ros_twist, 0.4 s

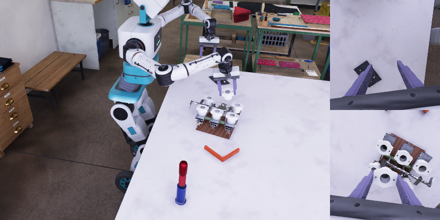R 587 -257 240, 18 29 -94, -98 -4 -20, 63. L 442 223 201, -1 0 -100, -99 -12 1, 72. Base. Camera 501 -1699 1041, -15 82 -55, 98 19 2

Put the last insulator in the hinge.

right_twist: {linear: {x: -0.018, y: 0.154, z: -0.110}, angular: {x: -0.51, y: 0.45, z: -0.57}}
right_gripper: {position: 0.053}
left_twist: {linear: {x: 0.000, y: 0.000, z: 0.000}, angular: {x: 0.00, y: 0.00, z: 0.00}}
left_gripper: {position: 0.072}
cmd_vel: {linear: {x: 0.000, y: 0.000}, angular: {z: 0.000}}
